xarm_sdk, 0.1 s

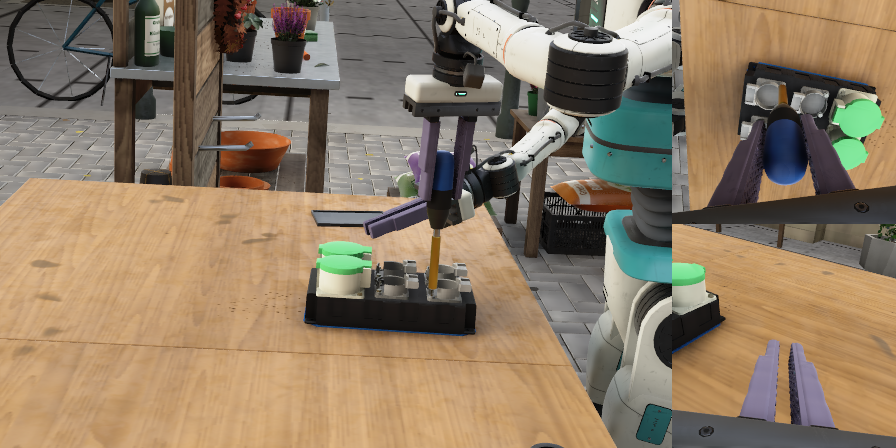R 472 -69 828, 82 48 -31, 50 -86 0, 11. L 360 214 976, 4 -12 -99, 90 43 -1, 36. Base. Camera 337 1789 1363, 10 -96 -27, -99 -12 6
right.set_servo_cartesian([472.4, -68.7, 828.1, -179.7, -72.0, 30.0])
right.set_gripper_position(75)
left.set_servo_cartesian([359.6, 214.1, 975.9, -179.4, 7.3, 115.3])
left.set_gripper_position(238)
base.move(0.0, 0.0, 0.0)

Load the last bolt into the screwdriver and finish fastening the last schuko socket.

right.set_servo_cartesian([472.3, -68.6, 828.2, -179.7, -72.0, 29.9])
left.set_servo_cartesian([357.5, 213.4, 976.0, -179.9, 7.2, 115.1])
left.set_gripper_position(174)
base.move(0.0, -0.1, 0.0)
